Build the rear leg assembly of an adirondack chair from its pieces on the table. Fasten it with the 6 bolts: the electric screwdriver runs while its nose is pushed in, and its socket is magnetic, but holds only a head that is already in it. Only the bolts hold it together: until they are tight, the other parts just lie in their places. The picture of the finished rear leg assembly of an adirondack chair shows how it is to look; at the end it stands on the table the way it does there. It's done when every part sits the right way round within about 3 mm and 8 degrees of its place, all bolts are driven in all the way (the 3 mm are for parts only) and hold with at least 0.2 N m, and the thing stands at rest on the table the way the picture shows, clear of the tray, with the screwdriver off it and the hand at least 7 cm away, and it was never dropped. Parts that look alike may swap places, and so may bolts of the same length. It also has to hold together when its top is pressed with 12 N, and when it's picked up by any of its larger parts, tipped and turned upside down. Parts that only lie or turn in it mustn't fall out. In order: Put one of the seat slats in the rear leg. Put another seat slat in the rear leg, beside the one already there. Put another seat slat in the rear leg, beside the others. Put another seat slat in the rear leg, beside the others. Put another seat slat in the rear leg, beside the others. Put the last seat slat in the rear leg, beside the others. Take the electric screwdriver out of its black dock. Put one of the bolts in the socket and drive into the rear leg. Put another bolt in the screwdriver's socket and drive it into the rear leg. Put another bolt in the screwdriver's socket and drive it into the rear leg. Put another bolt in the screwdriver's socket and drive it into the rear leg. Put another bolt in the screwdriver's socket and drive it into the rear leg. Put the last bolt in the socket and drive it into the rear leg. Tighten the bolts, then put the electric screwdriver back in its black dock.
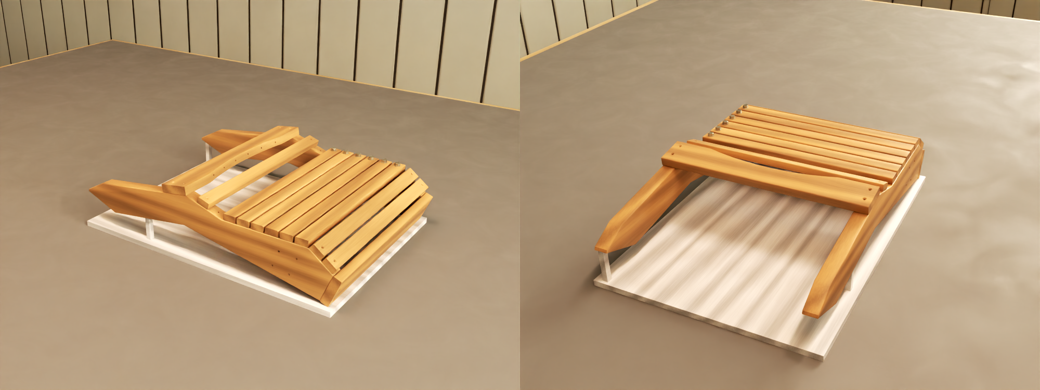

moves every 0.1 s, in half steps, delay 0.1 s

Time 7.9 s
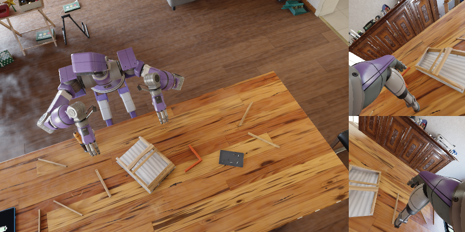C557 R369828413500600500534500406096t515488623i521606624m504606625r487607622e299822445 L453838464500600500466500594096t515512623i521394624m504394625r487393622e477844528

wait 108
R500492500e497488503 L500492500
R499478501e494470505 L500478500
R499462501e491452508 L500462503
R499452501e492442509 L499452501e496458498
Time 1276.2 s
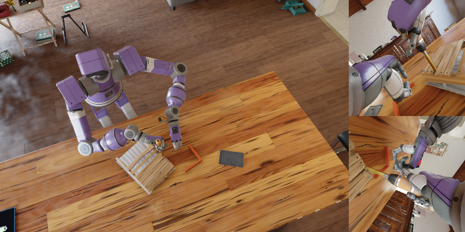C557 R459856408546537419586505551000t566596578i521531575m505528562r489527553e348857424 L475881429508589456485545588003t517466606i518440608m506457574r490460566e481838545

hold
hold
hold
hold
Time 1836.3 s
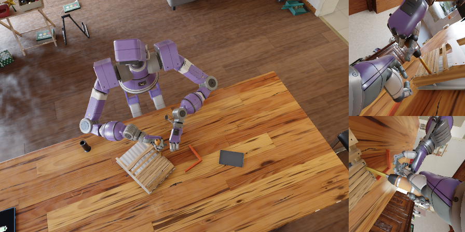C557 R457859410546537419586505551000t566596578i521532575m505528562r489528552e346852457 L470882427492589455516545588002t518466606i518440608m507457574r490460566e528852526

hold
hold
hold
hold
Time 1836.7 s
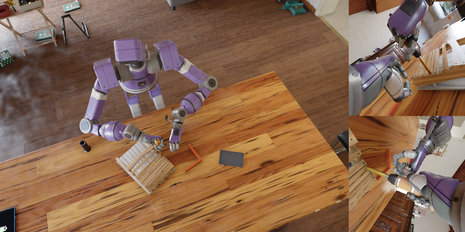C557 R457859410546537419586505551000t566596578i521532575m505528562r489528552e346852457 L470882427492589455516545588002t518466606i518440608m507457574r490460566e528852526

hold
hold
hold
hold
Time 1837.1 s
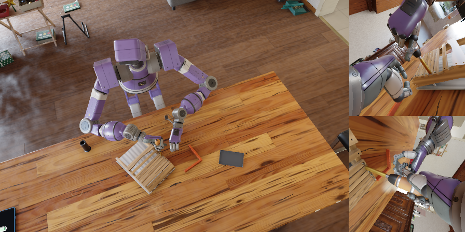C557 R457859410546537419586505551000t566596578i521532575m505528562r489528552e346852457 L470882427492589455516545588002t518466606i518440608m507457574r490460566e528852526

hold
hold
hold
hold
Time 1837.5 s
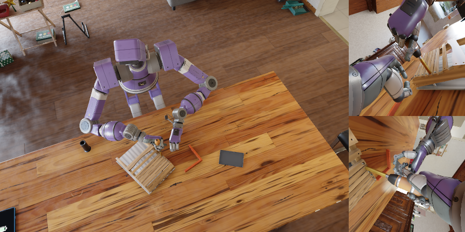C557 R457859410546537419586505551000t566596578i521532575m505528562r489528552e346852457 L470882427492589455516545588002t518466606i518440608m507457574r490460566e528852526

hold
hold
hold
hold
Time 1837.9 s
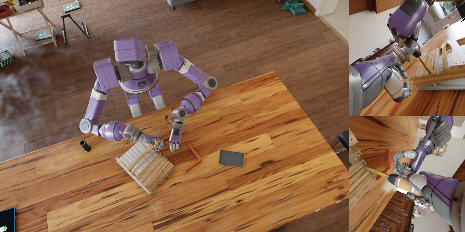C557 R457859410546537419586505551000t566596578i521532575m505528562r489528552e346852457 L470882427492589455516545588002t518466606i518440608m507457574r490460566e528852526

hold
hold
hold
hold
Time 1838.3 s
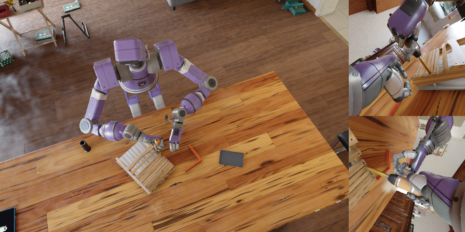C557 R457859410546537419586505551000t566596578i521532575m505528562r489528552e346852457 L470882427492589455516545588002t518466606i518440608m507457574r490460566e528852526

hold
hold
hold
hold
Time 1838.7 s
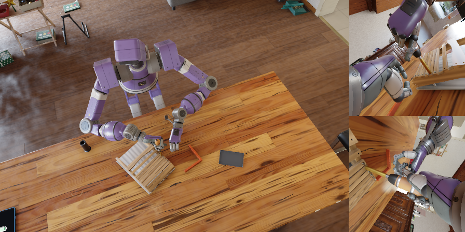C557 R457859410546537419586505551000t566596578i521532575m505528562r489528552e346852457 L470882427492589455516545588002t518466606i518440608m507457574r490460566e528852526

hold
hold
hold
hold
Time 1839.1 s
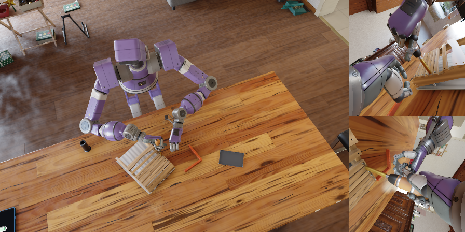C557 R457859410546537419586505551000t566596578i521532575m505528562r489528552e346852457 L470882427492589455516545588002t518466606i518440608m507457574r490460566e528852526

hold
hold
hold
hold
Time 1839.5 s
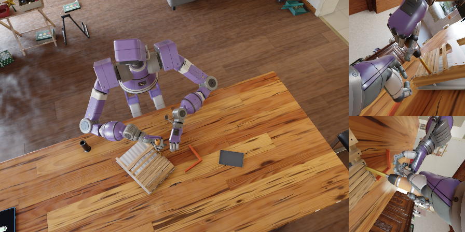C557 R457859410546537419586505551000t566596578i521532575m505528562r489528552e346852457 L470882427492589455516545588002t518466606i518440608m507457574r490460566e528852526

hold
hold
hold
hold
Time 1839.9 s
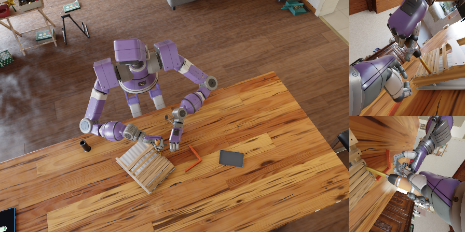C557 R457859410546537419586505551000t566596578i521532575m505528562r489528552e346852457 L470882427492589455516545588002t518466606i518440608m507457574r490460566e528852526

hold
hold
hold
hold
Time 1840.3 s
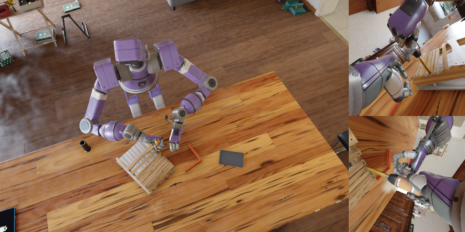C557 R457859410546537419586505551000t566596578i521532575m505528562r489528552e346852457 L470882427492589455516545588002t518466606i518440608m507457574r490460566e528852526

hold
hold
hold
hold
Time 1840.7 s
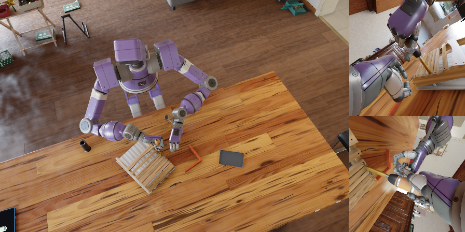C557 R457859410546537419586505551000t566596578i521532575m505528562r489528552e346852457 L470882427492589455516545588002t518466606i518440608m507457574r490460566e528852526

hold
hold
hold
hold
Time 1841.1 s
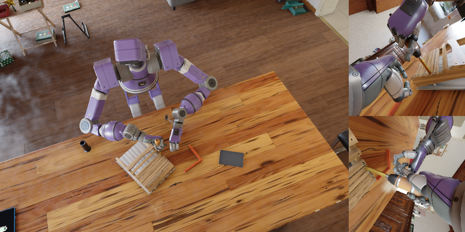C557 R457859410546537419586505551000t566596578i521532575m505528562r489528552e346852457 L470882427492589455516545588002t518466606i518440608m507457574r490460566e528852526

hold
hold
hold
hold
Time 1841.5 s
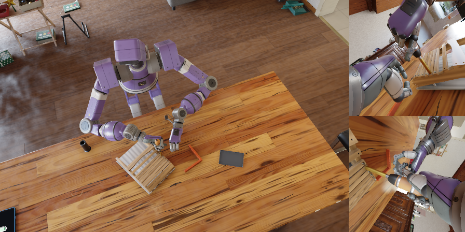C557 R457859410546537419586505551000t566596578i521532575m505528562r489528552e346852457 L470882427492589455516545588002t518466606i518440608m507457574r490460566e528852526

hold
hold
hold
hold
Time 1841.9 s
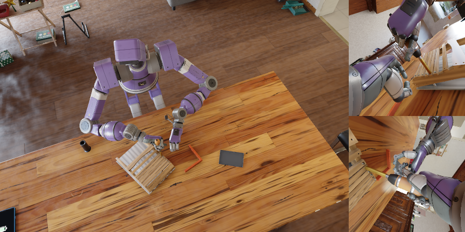C557 R457859410546537419586505551000t566596578i521532575m505528562r489528552e346852457 L470882427492589455516545588002t518466606i518440608m507457574r490460566e528852526

hold
hold
hold
hold
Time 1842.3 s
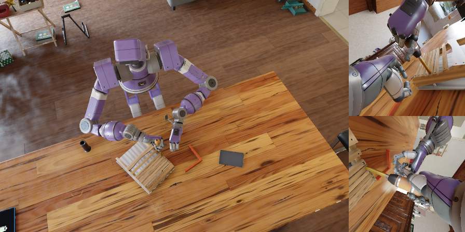C557 R457859410546537419586505551000t566596578i521532575m505528562r489528552e346852457 L470882427492589455516545588002t518466606i518440608m507457574r490460566e528852526

hold
hold
hold
hold
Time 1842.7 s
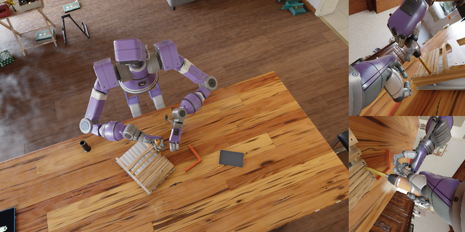C557 R457859410546537419586505551000t566596578i521532575m505528562r489528552e346852457 L470882427492589455516545588002t518466606i518440608m507457574r490460566e528852526

hold
hold
hold
hold
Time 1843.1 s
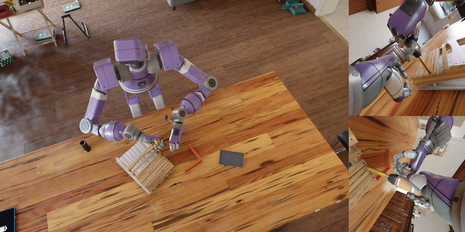C557 R457859410546537419586505551000t566596578i521532575m505528562r489528552e346852457 L470882427492589455516545588002t518466606i518440608m507457574r490460566e528852526

hold
hold
hold
hold
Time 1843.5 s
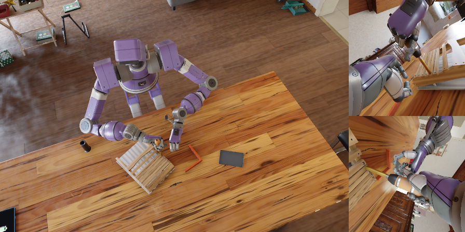C557 R457859410546537419586505551000t566596578i521532575m505528562r489528552e346852457 L470882427492589455516545588002t518466606i518440608m507457574r490460566e528852526

hold
hold
hold
hold
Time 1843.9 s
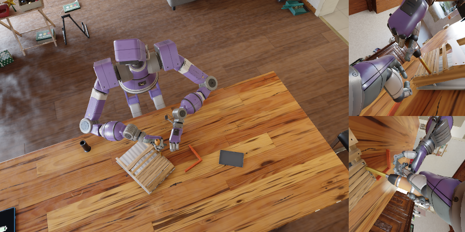C557 R457859410546537419586505551000t566596578i521532575m505528562r489528552e346852457 L470882427492589455516545588002t518466606i518440608m507457574r490460566e528852526

hold
R500504500
R499500501
R499496501
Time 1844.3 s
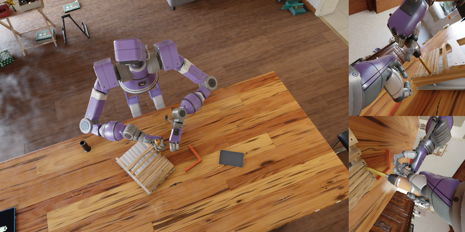C557 R457859410546537419586505551000t566596578i521532575m505528562r489528552e346852457 L470882427492589455516545588002t518466606i518440608m507457574r490460566e528852526

R499496501
R499496501
R499494501
R499490501
